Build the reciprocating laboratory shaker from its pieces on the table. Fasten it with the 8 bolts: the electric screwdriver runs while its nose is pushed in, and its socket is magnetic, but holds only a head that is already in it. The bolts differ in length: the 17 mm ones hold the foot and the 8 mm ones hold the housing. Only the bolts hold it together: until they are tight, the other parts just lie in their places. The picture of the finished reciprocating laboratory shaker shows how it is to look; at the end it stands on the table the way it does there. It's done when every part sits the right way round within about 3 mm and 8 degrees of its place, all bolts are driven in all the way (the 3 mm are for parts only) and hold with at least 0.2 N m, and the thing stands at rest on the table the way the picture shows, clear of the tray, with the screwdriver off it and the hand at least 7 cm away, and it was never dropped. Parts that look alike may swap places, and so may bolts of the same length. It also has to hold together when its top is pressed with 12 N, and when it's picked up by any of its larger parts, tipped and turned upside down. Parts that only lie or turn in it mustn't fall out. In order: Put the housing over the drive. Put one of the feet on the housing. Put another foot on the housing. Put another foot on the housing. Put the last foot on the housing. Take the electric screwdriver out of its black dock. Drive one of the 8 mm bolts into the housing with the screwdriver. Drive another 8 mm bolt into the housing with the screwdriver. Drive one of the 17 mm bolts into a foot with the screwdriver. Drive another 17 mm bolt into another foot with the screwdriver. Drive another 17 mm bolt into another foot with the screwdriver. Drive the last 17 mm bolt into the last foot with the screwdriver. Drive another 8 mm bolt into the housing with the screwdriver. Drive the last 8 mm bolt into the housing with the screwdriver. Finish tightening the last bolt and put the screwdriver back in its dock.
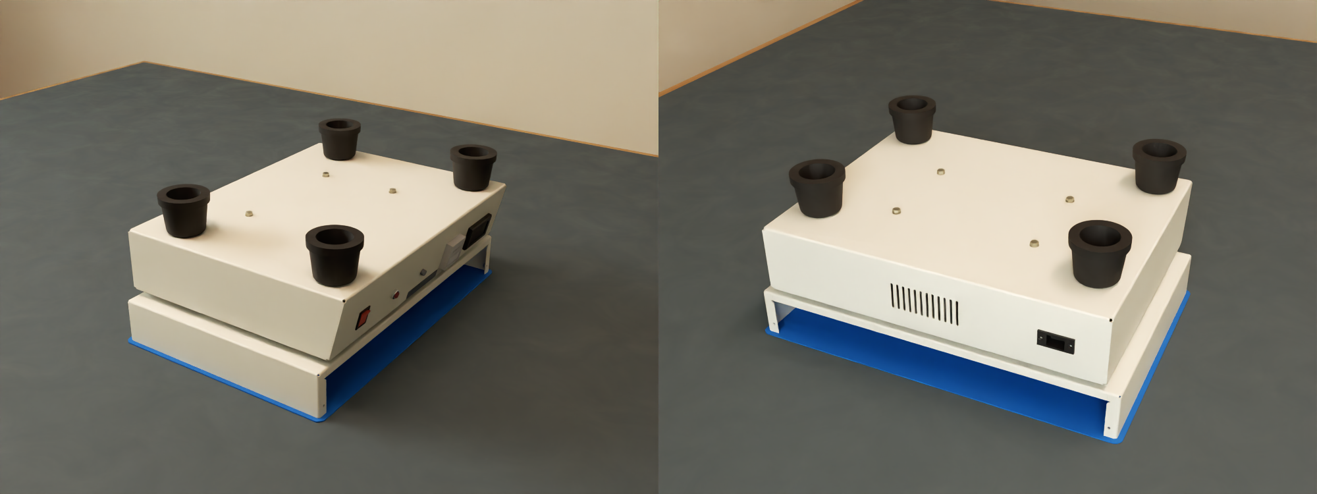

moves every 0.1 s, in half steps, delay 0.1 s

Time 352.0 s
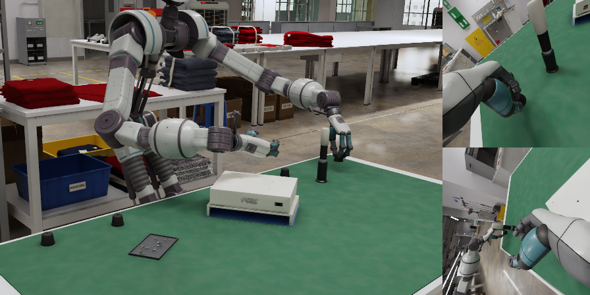C515 R543625737529500596584547474056t521520653i533596654m509596655e404621747 L632657820500599485456513589025t521463653i533419654m509417654e566602949

R450492409 L438476473463510502500
R452492412 L434474469461510504500
R455492419e499472478 L433474467459510503500e470532532
R464490431 L432474464459510503500
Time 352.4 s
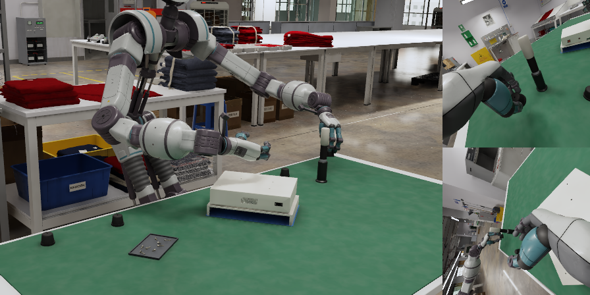C515 R535624722529500596584547474056t521520653i533596654m509596655e403616743 L620652814498593463461533586024t521463653i533419654m509418654e560608957

R474492451 L434476465459510503500
R483498469 L433478467461510504500
R492500485 L433480467461512502500
L434480465460510501500
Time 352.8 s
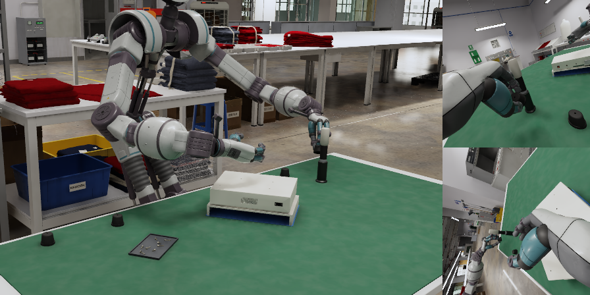C515 R531623714529500596584547474056t521520653i533596654m509596655e404613741 L605645805493578437468558575024t521463653i533419654m509418654e552617959

L434482463459510503500
L434482463459510503500
L434480463459510503500
L432482462461510504500
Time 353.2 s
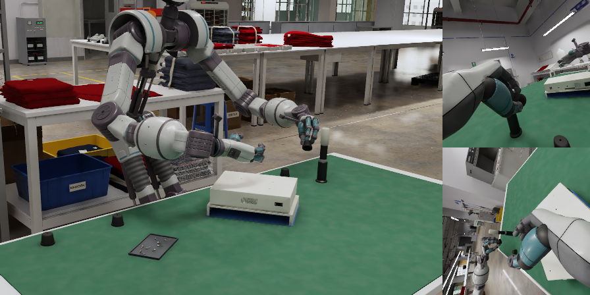C515 R531623714529500596584547474056t521520653i533596654m509596655e404613741 L593641798488560421471574561024t521463653i533419654m509418654e535636952

L434482463461510502500
L433482460460510501500e402572416
L433480460459510503500
L433480460459510503500
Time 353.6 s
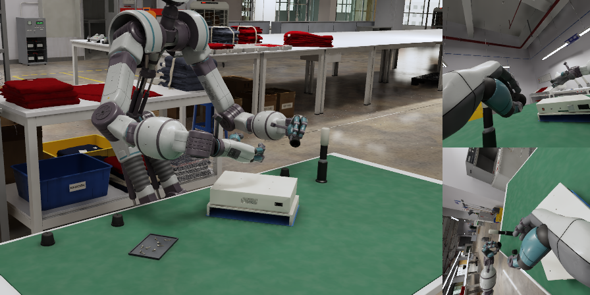C515 R531623714529500596584547474056t521520653i533596654m509596655e404613741 L579636790481537409474587541024t521463653i533419654m509418654e516651936

L433482460461510502500
L433484460461510502500
L440484465465510503500
L449488470470508502500e453508433
